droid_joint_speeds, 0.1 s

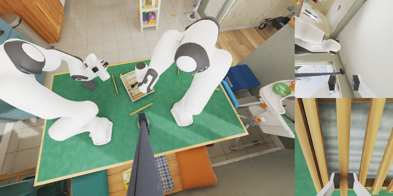R joints 49 12 -1 153 1 14 -60, 341 -59 67, 0 0 -100, 96 27 0, 14. L joints -32 23 24 141 80 121 -31, 437 198 310, -16 -80 57, 66 35 67, 31. Camera -105 -11 887, 35 -7 -93, -21 -98 0

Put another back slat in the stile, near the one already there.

[-0.01, 0.05, 0.01, -0.01, 0.00, -0.04, -0.01, 1.00, 0.00, 0.00, 0.00, 0.00, 0.00, 0.00, 0.00, 0.62]
